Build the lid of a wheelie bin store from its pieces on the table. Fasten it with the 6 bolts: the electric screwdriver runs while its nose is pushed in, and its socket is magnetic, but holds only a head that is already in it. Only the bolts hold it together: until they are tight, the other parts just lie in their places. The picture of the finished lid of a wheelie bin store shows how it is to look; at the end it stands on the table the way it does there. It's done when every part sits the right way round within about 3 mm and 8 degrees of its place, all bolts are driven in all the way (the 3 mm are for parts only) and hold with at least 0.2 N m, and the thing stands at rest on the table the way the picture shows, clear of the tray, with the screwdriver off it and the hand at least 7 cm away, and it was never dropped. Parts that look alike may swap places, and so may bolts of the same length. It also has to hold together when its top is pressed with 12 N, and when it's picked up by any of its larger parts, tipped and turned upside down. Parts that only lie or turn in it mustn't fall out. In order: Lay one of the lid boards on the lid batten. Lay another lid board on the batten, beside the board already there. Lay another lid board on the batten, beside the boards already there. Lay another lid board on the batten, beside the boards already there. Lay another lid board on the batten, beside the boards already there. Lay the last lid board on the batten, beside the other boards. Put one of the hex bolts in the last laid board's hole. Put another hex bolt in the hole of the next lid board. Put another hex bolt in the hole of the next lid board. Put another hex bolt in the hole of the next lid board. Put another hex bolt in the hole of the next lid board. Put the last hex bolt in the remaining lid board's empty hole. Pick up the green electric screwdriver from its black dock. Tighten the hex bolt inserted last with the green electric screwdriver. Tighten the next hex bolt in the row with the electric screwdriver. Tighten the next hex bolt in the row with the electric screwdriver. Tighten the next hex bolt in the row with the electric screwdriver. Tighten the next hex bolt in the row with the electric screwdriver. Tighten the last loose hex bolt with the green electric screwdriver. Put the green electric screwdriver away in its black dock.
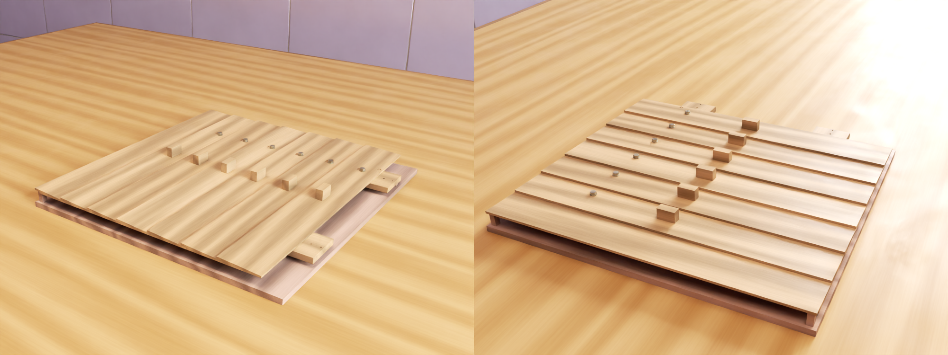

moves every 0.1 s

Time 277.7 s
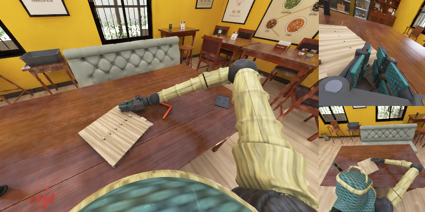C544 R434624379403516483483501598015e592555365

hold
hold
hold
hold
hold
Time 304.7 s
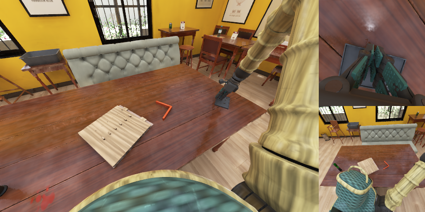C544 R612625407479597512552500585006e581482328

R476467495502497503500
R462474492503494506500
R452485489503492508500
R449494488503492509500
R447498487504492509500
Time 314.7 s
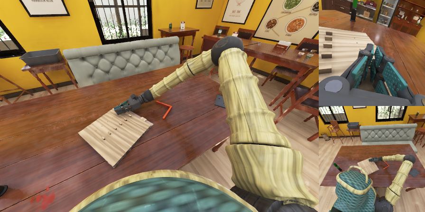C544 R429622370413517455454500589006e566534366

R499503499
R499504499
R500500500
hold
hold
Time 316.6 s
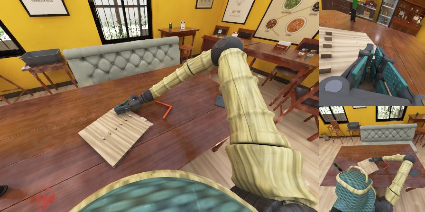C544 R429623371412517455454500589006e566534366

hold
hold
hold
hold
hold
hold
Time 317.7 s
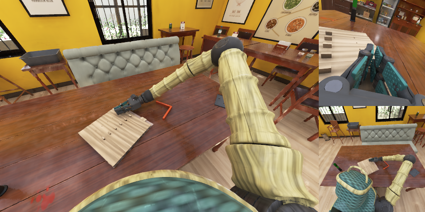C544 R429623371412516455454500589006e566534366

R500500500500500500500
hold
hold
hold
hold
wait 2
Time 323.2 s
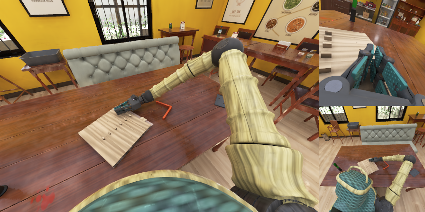C544 R429623370412516455454499589006e566535366

hold
R498501501
R499501502
R500502502
R502502501
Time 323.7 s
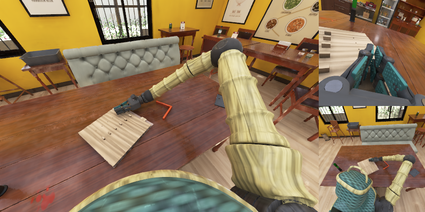C544 R429623371412516455454499589006e566535367

R503502501
R503502501
R503502500
R503502500
R503502499
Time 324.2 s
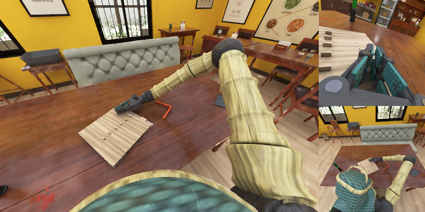C544 R430623371412515455454499589006e567536366

R501502498
R500502497
R499502497
R498502496
R498502496
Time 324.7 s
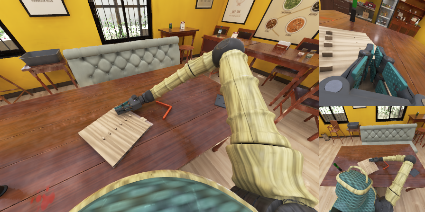C544 R430623371412516455455499589006e567535366

R497502496
R496502496
R495502497
hold
R497502498
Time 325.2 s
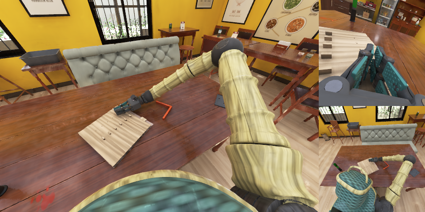C544 R429623370412516455454499589006e566535366

R497501500
hold
R497502501
hold
R498501502
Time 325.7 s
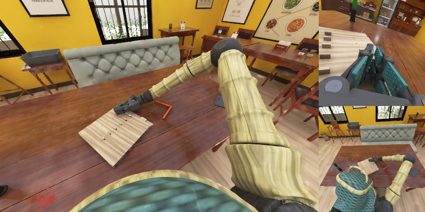C544 R429623370412516455454499589006e566535367

R499501503
R500502503
hold
R502501502
R503502502
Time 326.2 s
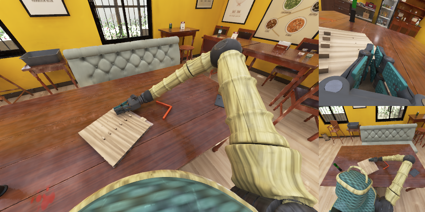C544 R429623371412515455454499589006e566536367

R503502503
hold
R502502501
R502502500
R503502500
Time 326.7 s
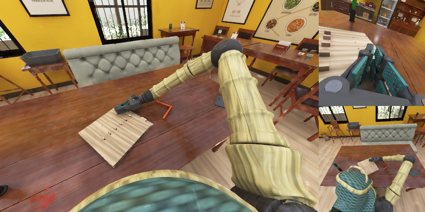C544 R430623372412515455454499589006e566536367

R503502499
hold
R501501499
R501501498
R501502498
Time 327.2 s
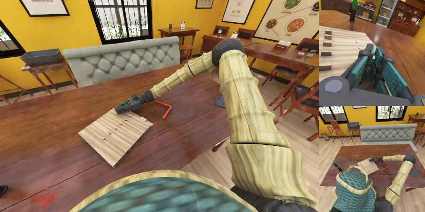C544 R430623371412515455454499589006e567536366

R501502498
R500502497
R500502497
R500502497
R499502496
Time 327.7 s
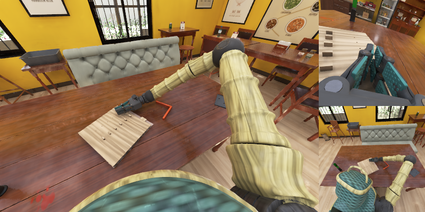C544 R430623371412516455455499589006e568536366

R499502496
R498502496
R498502496
R497502496
R497502496
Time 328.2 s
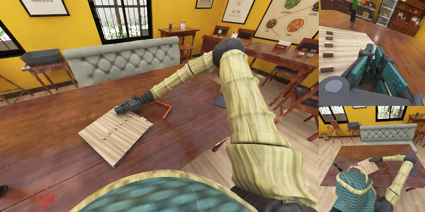C544 R430623370412516455455499589006e567535366

R496502496
hold
R497502498
R497501499
R496501499
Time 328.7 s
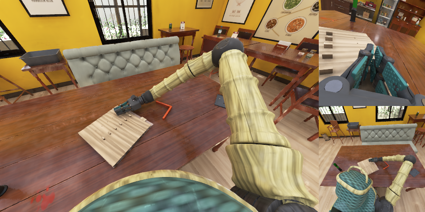C544 R429623370412516455454499589006e567535366

R496502500
hold
R498502501
R499501502
R498501503
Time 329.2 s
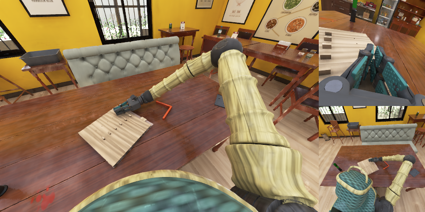C544 R429623370412516455454500589006e566536367

hold
R499502502
R500502502
R501501503
hold
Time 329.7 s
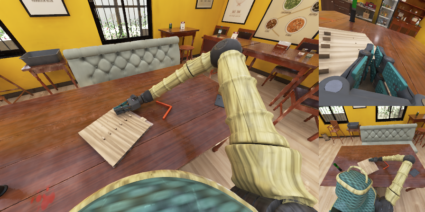C544 R429623371412515455454499589006e566536367

R500502502
R501502502
R501501502
R502501503
R502502502
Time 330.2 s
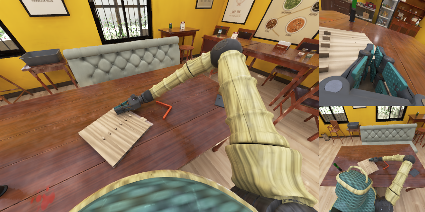C544 R429623371412515455454499589006e566536367

hold
R502501500
hold
R502502500
R502502499
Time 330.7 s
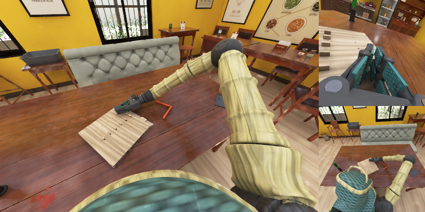C544 R430623372412515455454499589006e566536367

hold
R503502499
hold
R502501498
hold
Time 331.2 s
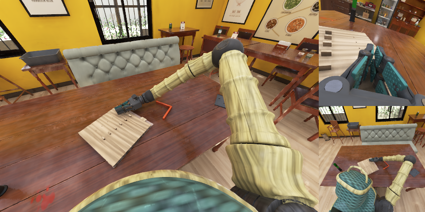C544 R430623371412515455454499589006e567536366

R501502498
R500502498
R499502497
hold
R499502496
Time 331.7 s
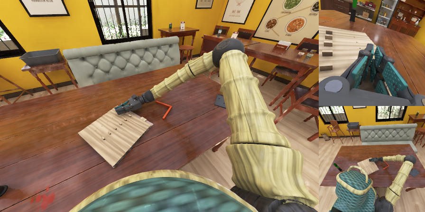C544 R430623371412516455455499589006e568536366

R499502495
R498502495
hold
R497501496
R496501497
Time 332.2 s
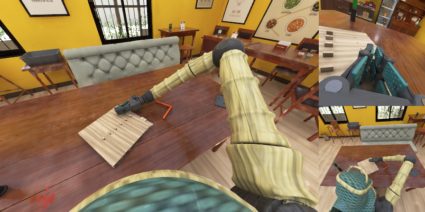C544 R430623370412516455455499589006e567535366

R496502497
R497502499
R498502500
R497501501
R497501502
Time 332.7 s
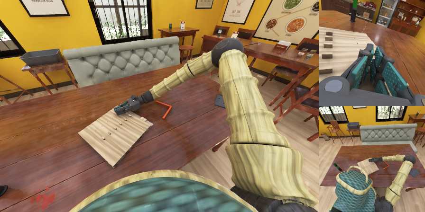C544 R429623370412516455454499589006e566535367

R497502502
R499501503
R500501503
R502501503
R502502502501502500500
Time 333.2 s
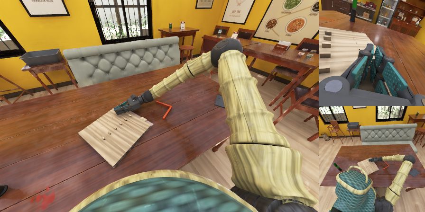C544 R429623371412515455454499589006e566536367

hold
R501501500500500499500
R502501500500497499500
R502502500500497499500
hold
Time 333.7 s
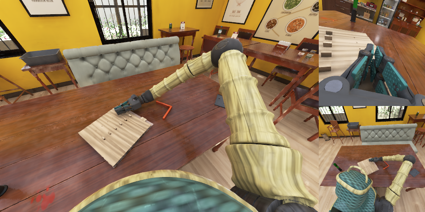C544 R430623371413515454453499588006e566536367

R500501500500503499500
R501501499
hold
R500502500500497500500
R499502499500496500500
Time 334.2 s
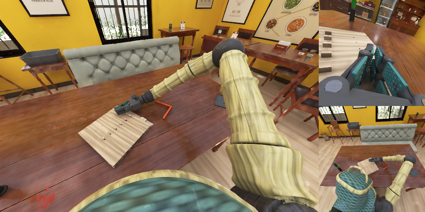C544 R430623371412516455454500589006e567536367

R498502499
R497501499501502500500
R497501499501504500500
R498502499
R499502499500499500500
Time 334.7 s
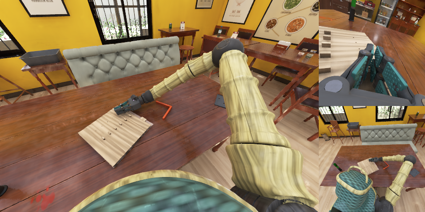C544 R429623371411516456456499590006e567536367

R498502500500496500500
R498501500
R499501500500502500500
R500501500500504500500
hold
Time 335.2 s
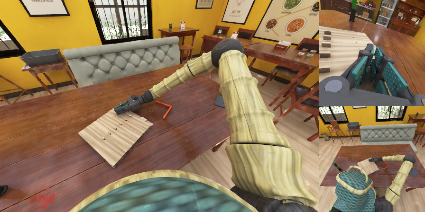C544 R429623371412515456455499589006e567536367

R502502501500499499500
R502501500500497499500
R502501500500497499500
R502502500500500500500
R502502500500503500500
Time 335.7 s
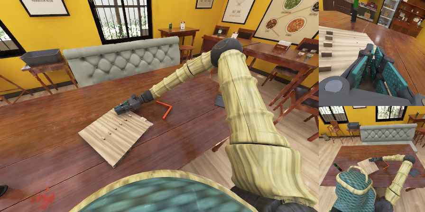C544 R430623371413516453453499588006e566536367

R501501499500503499500
hold
R500502498500497499500
R499501498500496500500
R497502498500498500500
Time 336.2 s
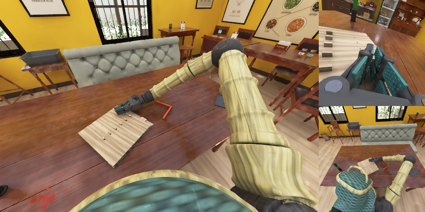C544 R430623370413516454453499588006e566536366

R497501499500502500500
R497502499500504500500
R497501500500502500500
R497502501500498500500
R498502501500496500500
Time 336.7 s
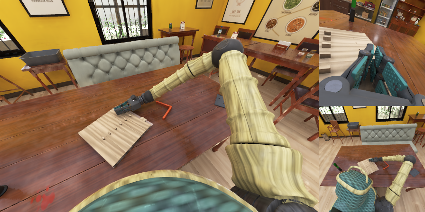C544 R429623371412515456455499589006e566536367

R499501502
R499501502501502500500
R501501501501504499500
R502501501
R503501501500499500500
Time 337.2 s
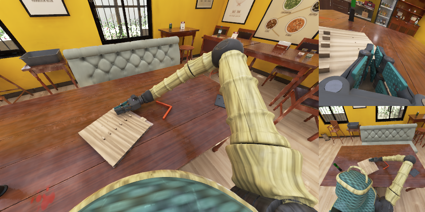C544 R429623371412516456456499590006e567536367

R503501500500497500500
hold
R499502500500500499500
R499501501500503499500
hold
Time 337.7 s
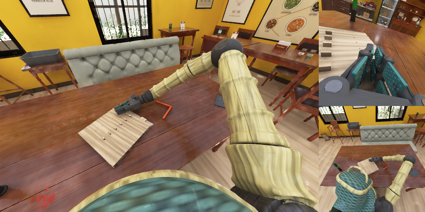C544 R430623371412516455455500589006e567536367

R500502500
hold
R500501499501499500500
hold
hold
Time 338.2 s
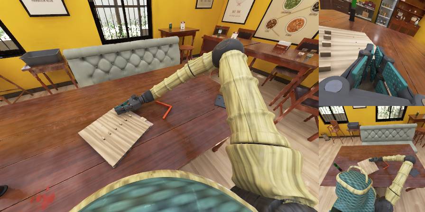C544 R430623371412516456455499589006e567536366

Re521526504
R499500499
R500498500
R497495498
R498495498500499500500
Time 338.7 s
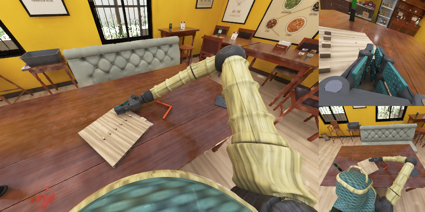C544 R429622370412516456455499589006e573542367

hold
hold
hold
hold
hold
hold
